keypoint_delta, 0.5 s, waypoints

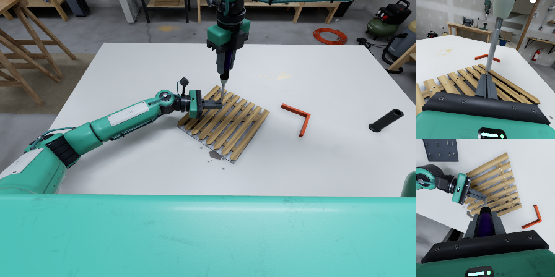R 53 321 455, 0 100 0, 77 0 63, 29. L 45 493 455, 98 16 8, 8 0 -100, 2. Base. Camera 600, 0 86 52, 100 0 0

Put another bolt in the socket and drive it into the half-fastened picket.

R502509499523499519478499482 L500500500500500504501500495 B500500500
